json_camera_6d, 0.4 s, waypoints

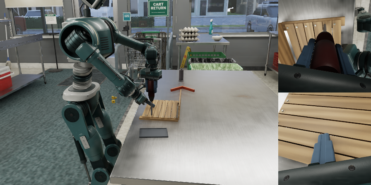R 87 82 1636, 77 53 36, 22 31 -92, 0. L 71 -13 1459, 3 94 33, -88 -14 46, 37. Base. Camera 631, -2 -95 -32
{"right": {"position": [0.087, 0.082, 1.636], "rotation": [0.603, -0.789, -0.121, 0.222, 0.311, -0.924], "gripper": 0.000}, "left": {"position": [0.071, -0.013, 1.459], "rotation": [-0.481, 0.301, -0.823, -0.876, -0.136, 0.462], "gripper": 0.037}, "base": [0.000, 0.000, 0.000]}

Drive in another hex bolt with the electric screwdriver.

{"right": {"position": [0.088, 0.089, 1.636], "rotation": [0.615, -0.781, -0.112, 0.218, 0.305, -0.927], "gripper": 0.000}, "left": {"position": [0.071, -0.007, 1.461], "rotation": [-0.481, 0.301, -0.824, -0.877, -0.135, 0.462], "gripper": 0.000}, "base": [0.000, 0.000, 0.000]}
